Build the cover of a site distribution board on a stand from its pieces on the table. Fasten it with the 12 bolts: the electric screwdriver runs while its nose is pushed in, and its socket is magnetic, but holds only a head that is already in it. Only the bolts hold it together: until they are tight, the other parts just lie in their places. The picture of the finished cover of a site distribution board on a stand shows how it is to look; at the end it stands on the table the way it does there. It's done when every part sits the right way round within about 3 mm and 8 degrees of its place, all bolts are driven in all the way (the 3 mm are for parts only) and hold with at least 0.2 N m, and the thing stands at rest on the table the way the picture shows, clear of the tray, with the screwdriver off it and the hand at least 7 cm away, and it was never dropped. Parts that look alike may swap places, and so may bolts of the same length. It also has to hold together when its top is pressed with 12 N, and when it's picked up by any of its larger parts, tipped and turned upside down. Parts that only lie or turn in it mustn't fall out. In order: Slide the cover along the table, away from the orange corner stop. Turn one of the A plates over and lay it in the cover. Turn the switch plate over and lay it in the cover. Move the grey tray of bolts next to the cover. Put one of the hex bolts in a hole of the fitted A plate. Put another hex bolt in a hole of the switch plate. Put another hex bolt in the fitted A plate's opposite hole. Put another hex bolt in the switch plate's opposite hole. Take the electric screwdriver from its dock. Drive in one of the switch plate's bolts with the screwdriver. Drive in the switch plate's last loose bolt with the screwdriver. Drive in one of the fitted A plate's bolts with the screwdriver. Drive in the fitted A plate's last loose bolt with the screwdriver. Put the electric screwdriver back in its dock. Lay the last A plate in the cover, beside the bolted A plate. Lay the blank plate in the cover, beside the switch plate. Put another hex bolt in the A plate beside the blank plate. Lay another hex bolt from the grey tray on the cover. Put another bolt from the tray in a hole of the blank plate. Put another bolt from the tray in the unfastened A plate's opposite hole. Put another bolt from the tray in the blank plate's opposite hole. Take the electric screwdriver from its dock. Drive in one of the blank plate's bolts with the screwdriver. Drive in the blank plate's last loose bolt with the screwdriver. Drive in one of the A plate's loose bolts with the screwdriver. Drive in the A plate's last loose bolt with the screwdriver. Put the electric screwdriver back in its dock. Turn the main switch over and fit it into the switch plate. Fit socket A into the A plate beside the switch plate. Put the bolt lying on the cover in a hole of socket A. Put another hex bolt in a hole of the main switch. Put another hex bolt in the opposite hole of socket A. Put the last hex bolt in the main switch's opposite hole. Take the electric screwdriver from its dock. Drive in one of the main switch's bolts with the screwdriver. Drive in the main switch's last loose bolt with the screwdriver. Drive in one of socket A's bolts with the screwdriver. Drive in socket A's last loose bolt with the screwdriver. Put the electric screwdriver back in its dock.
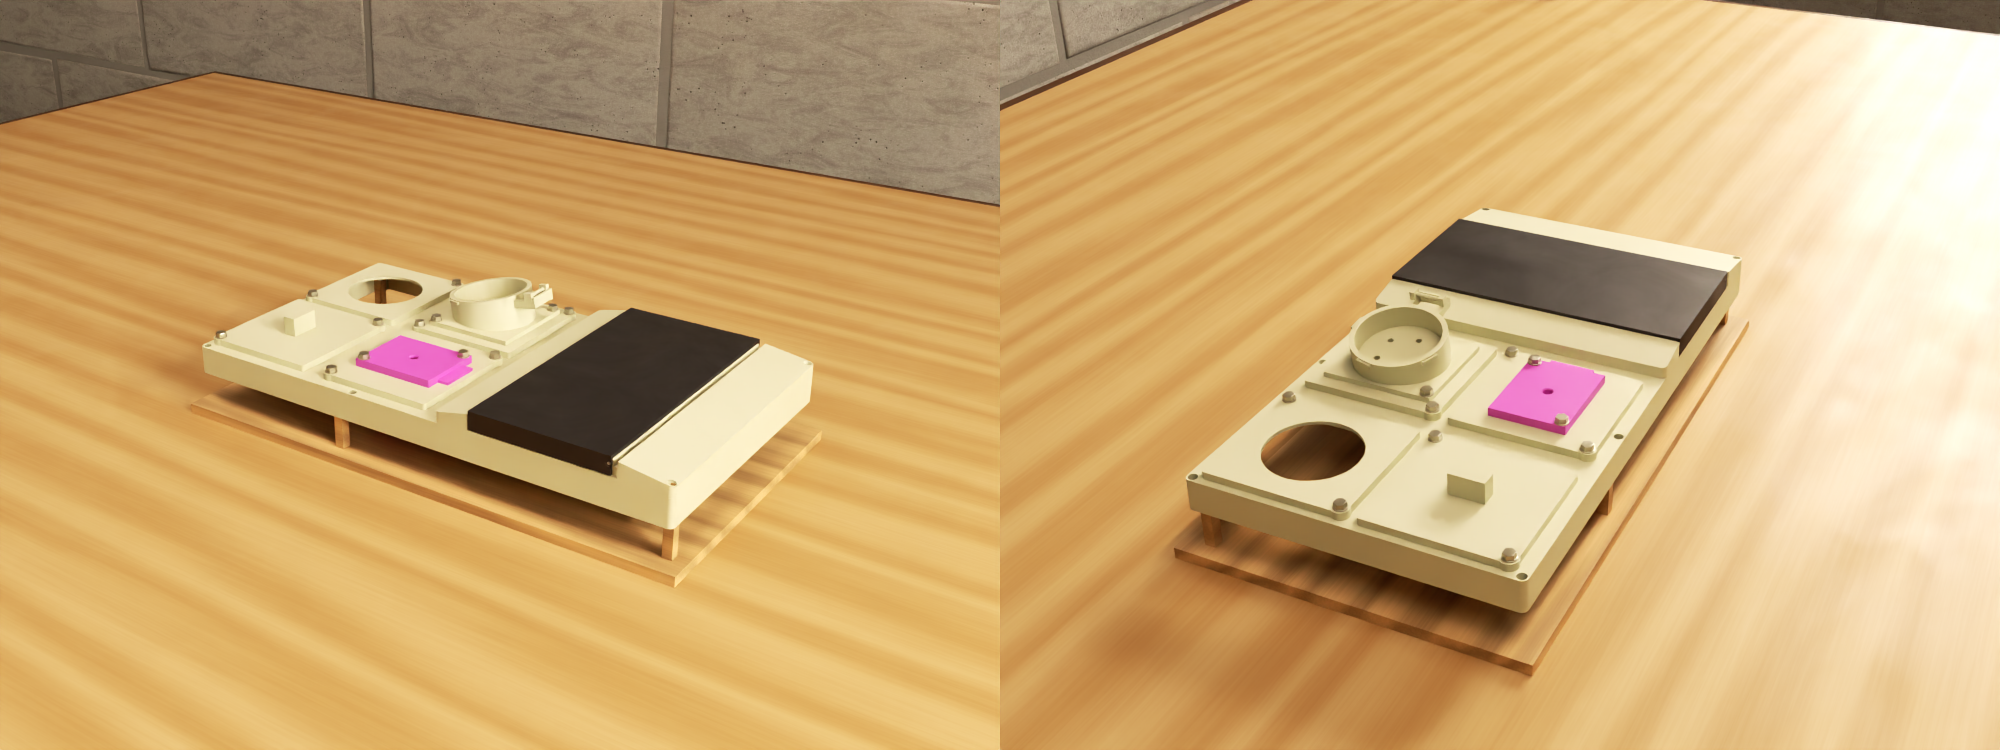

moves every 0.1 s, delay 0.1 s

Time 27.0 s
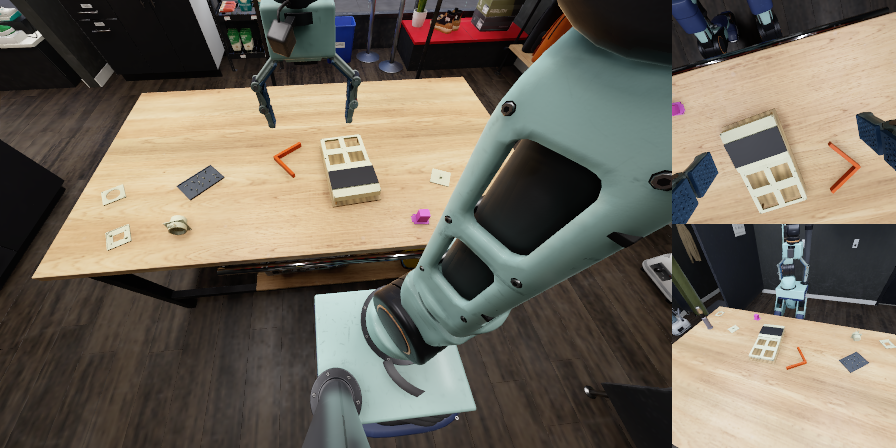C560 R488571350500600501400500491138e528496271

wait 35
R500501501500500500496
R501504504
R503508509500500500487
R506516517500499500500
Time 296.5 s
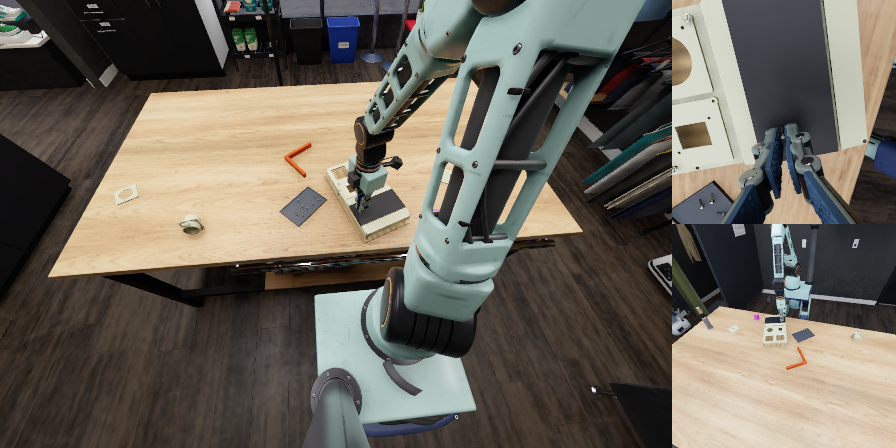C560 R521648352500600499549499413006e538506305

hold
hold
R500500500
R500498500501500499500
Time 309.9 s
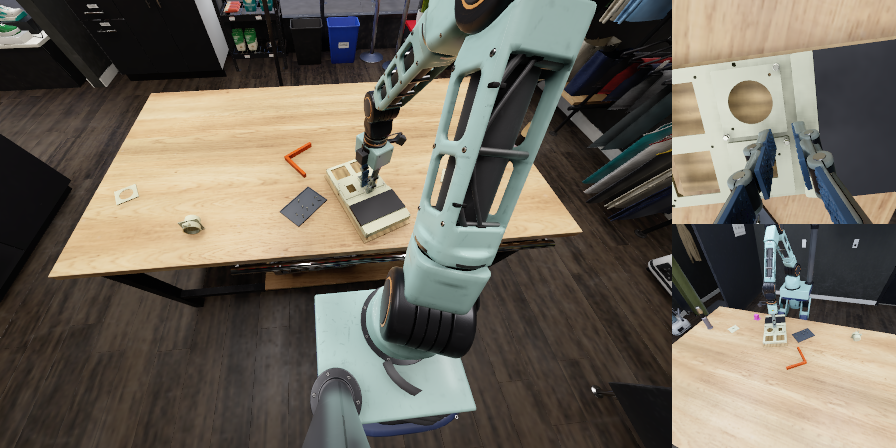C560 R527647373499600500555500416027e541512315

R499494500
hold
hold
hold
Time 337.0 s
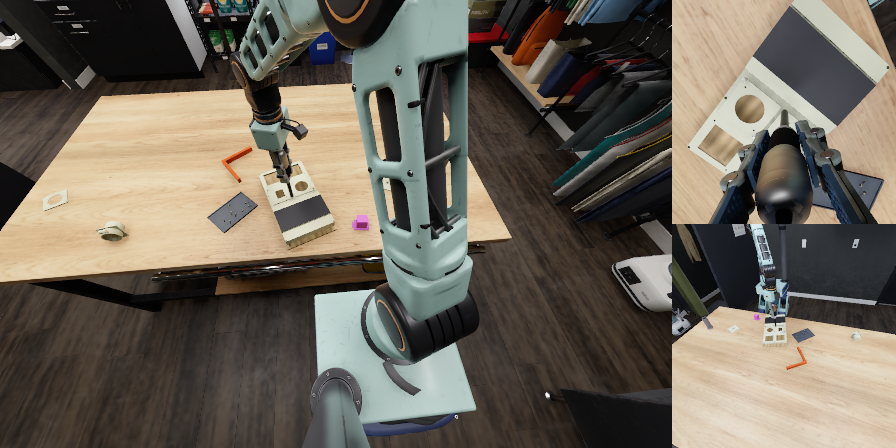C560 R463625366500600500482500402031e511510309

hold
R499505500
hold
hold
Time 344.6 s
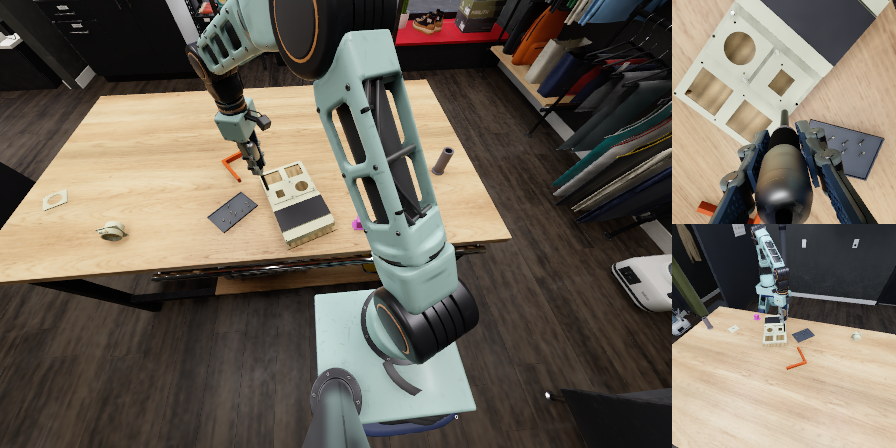C560 R441625373500600501483501402031e500521318

R501504500
R501505500
hold
hold
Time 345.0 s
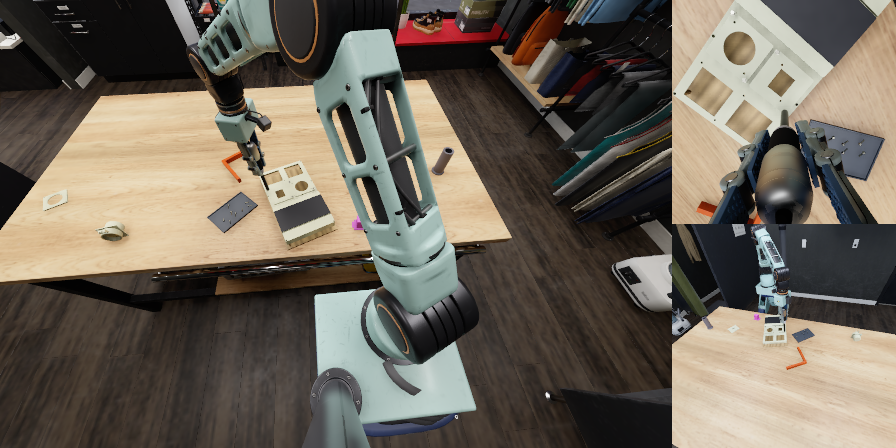C560 R441625373500600501483501402031e500521318

R500505501
hold
R500505500
hold
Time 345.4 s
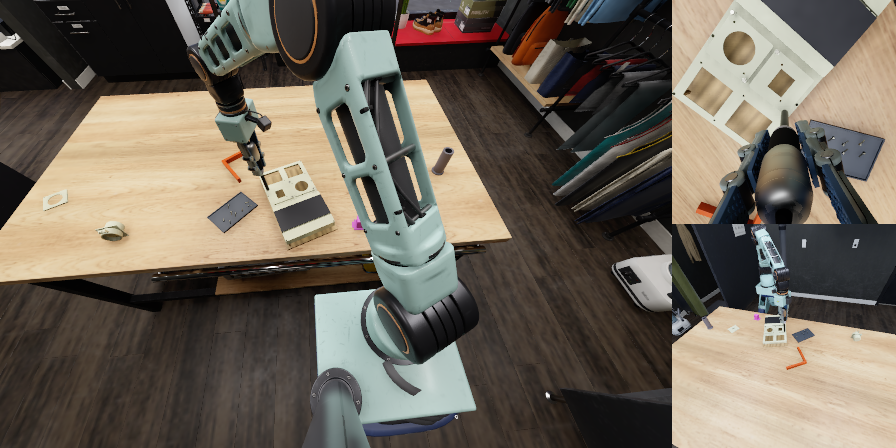C560 R441625373500600500483500402031e500521318

hold
R500505500
hold
hold
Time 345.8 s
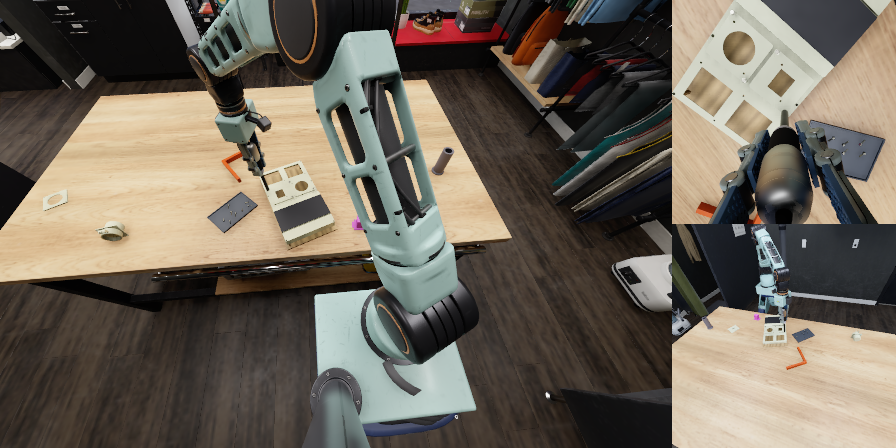C560 R441625373500600501483501402031e500521318

hold
R500505500
hold
R500505500
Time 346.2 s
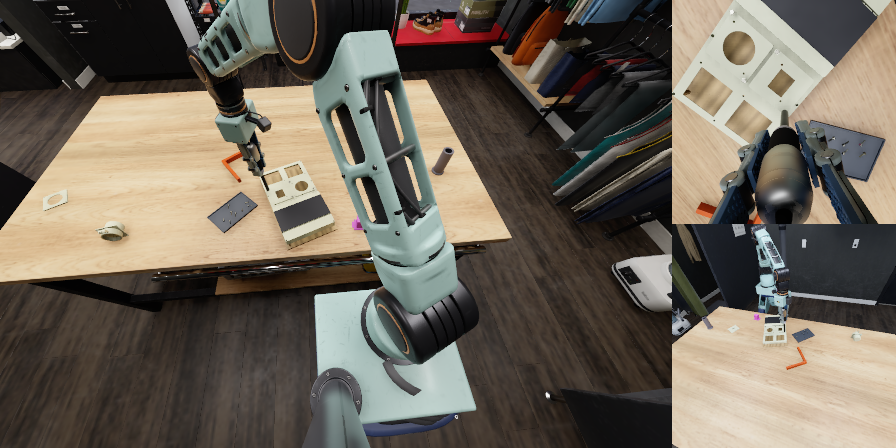C560 R441626373500600501483501402031e500521318

hold
R500505500
hold
R500505500
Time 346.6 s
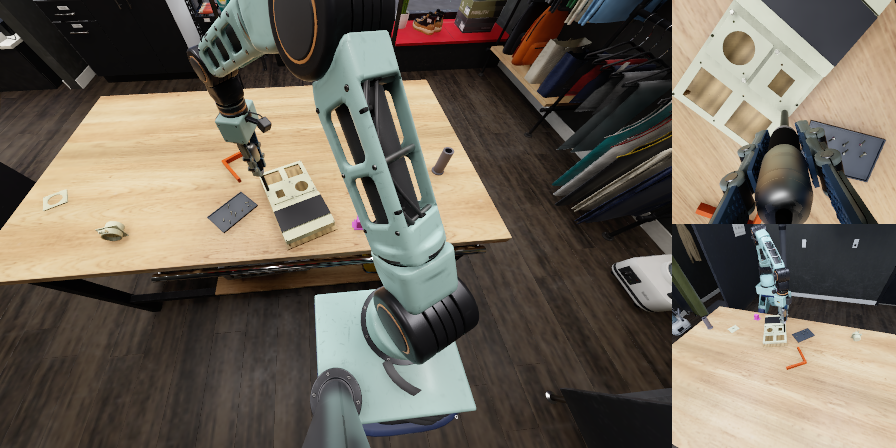C560 R441626373500600501483501402031e500521318

hold
R500505500
hold
R500505500
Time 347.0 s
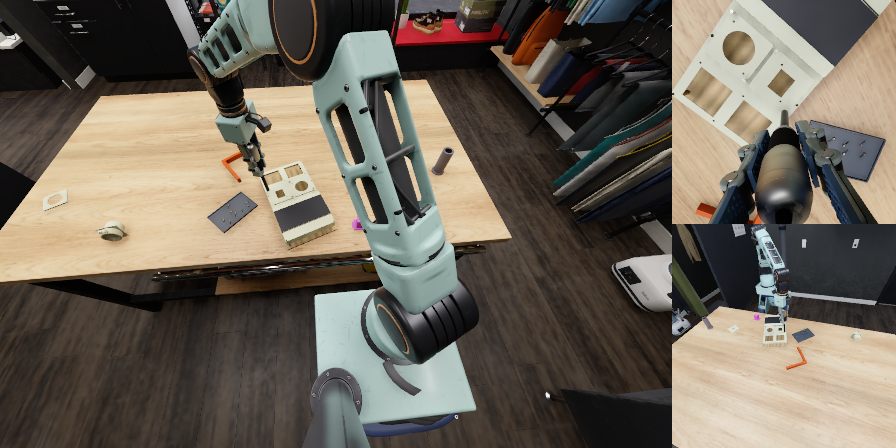C560 R441626373500600501483501402031e500521318

hold
R500505500
hold
R500506500
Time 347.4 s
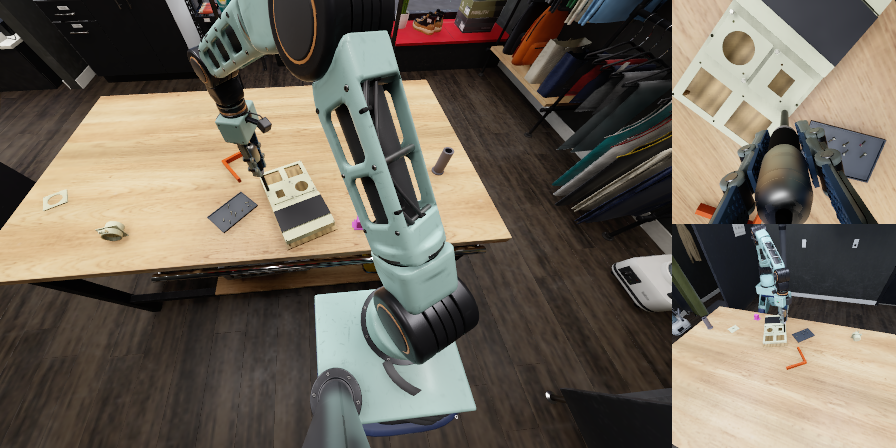C560 R441626373500600501483501402031e500521318

hold
hold
hold
hold
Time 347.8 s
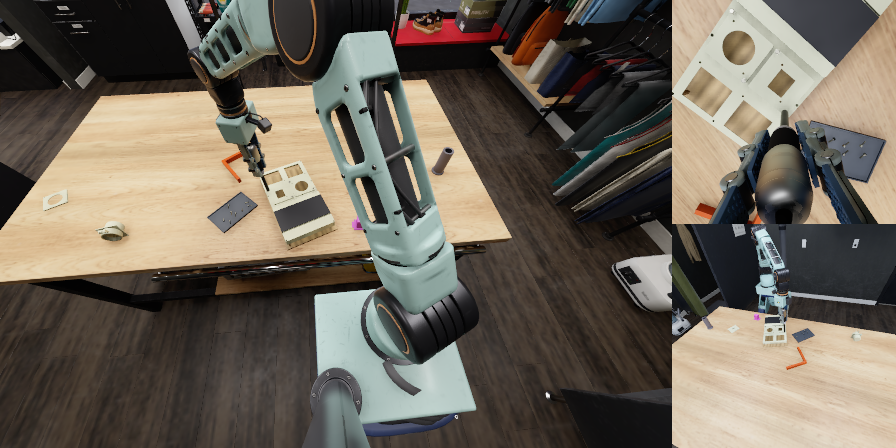C560 R441626373500600501483501401031e500521318

hold
hold
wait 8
R500502500
R501499500
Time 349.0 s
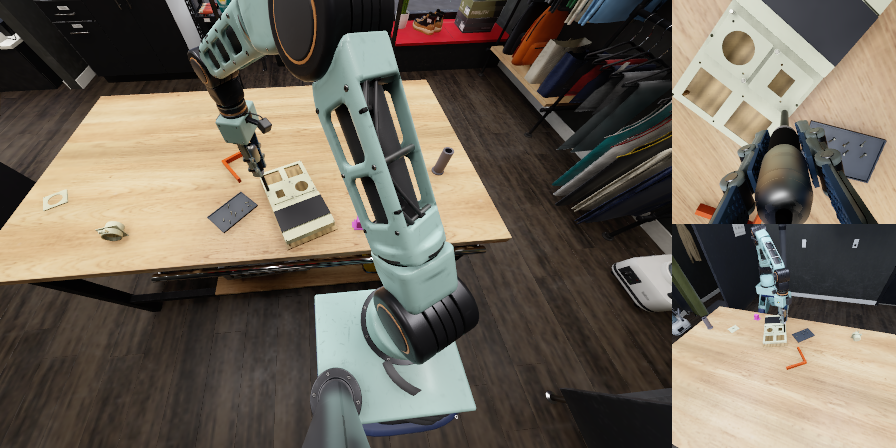C560 R441626373500600501483501402031e500521318

R505499500500500504500
R510501501499500509500
R513502502498501512500
R514504502498501513500
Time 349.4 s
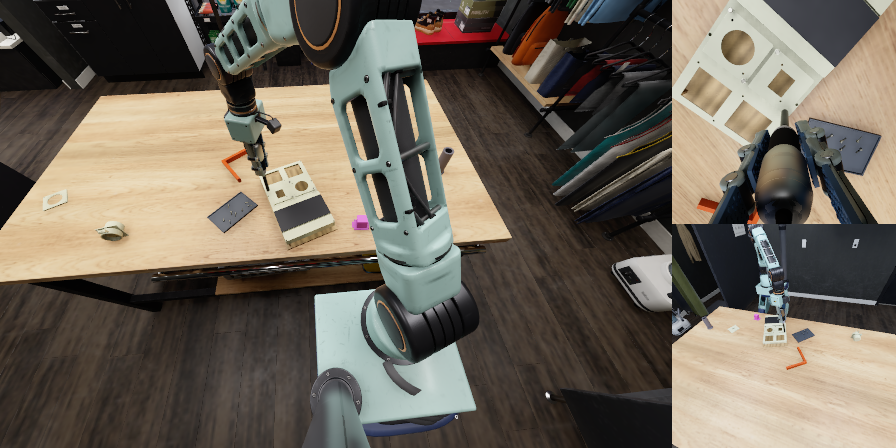C560 R444625374490600500483498402031e505518318

R514504501499500514500
R515505501499500515500
R513505501498500514500
R512506501498500512500
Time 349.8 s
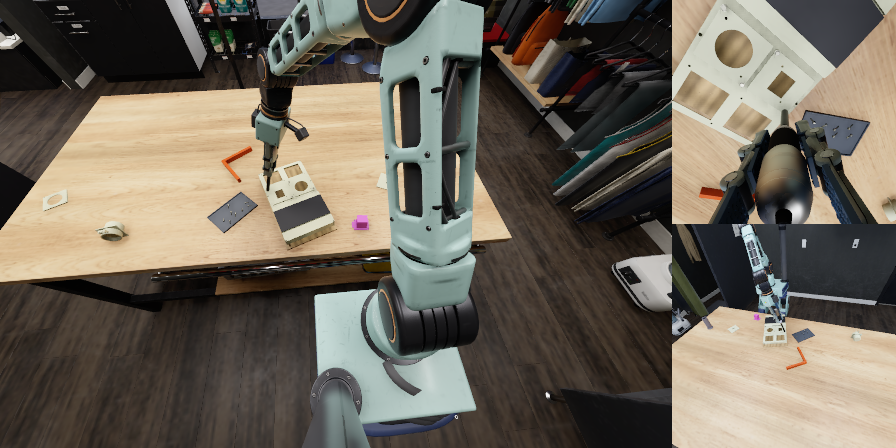C560 R451627374467594497483491402031e520515318

R508503500499500507500
R504500500
R502495500
R503492500
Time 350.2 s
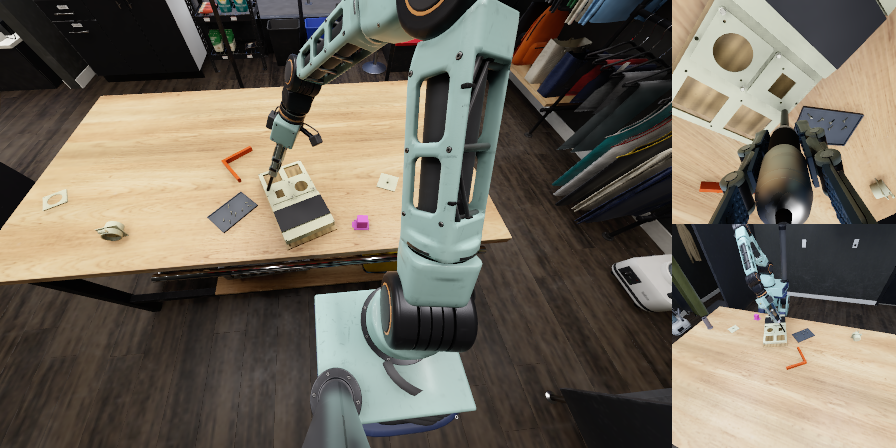C560 R454628374458590496484488402031e530515320

R503492500500501500500
R503495501500504499500
R506496500500511497500
R510496500500520495500
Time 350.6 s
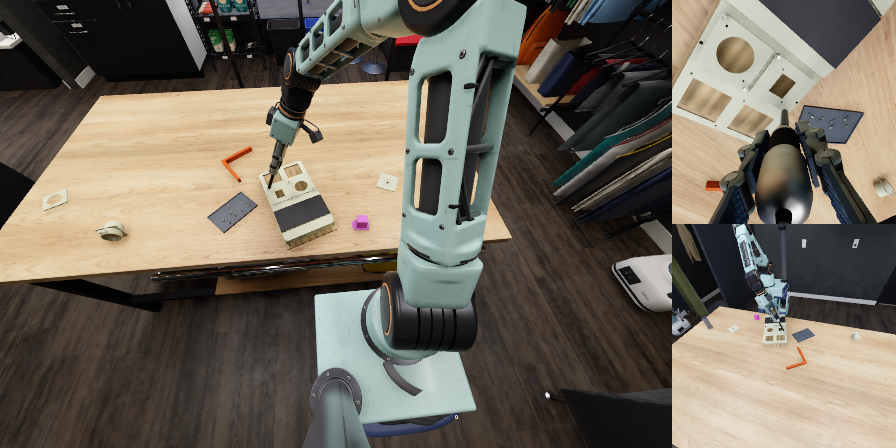C560 R455625374459591498480489403031e529514318

R514496500499526494500
R515497500499528493500
R516497500498529492500
R516496500497530492500
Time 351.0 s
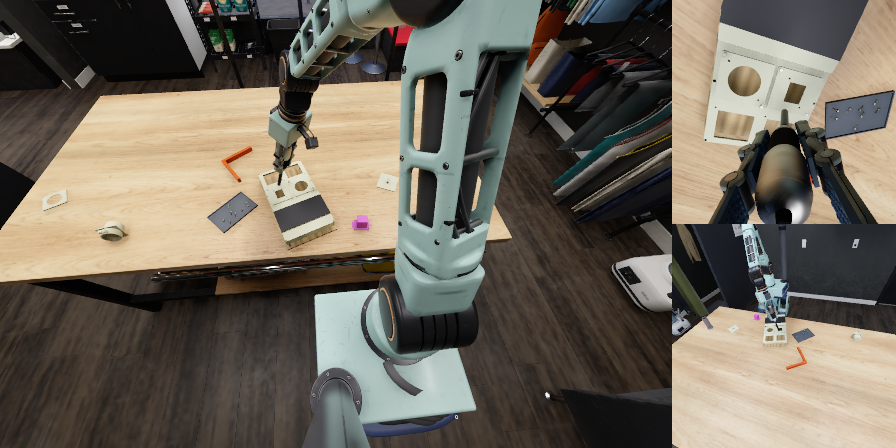C560 R461624375470595511443491418031e524508309

R516496501496530493500
R516496500495529494500
R516496499495529494500
R516496499494529495500
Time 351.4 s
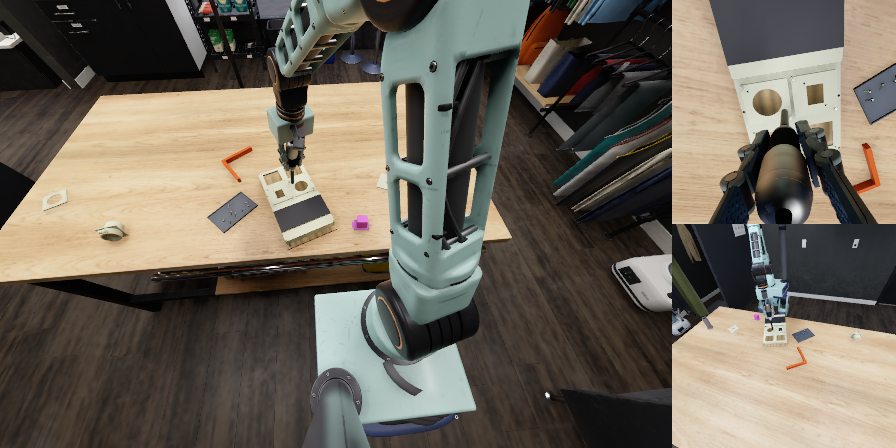C560 R468623375486598514413494451031e517506302

R516497499494530496500
R516497499494529496500
R515497499493529497500
R514497499493529498500
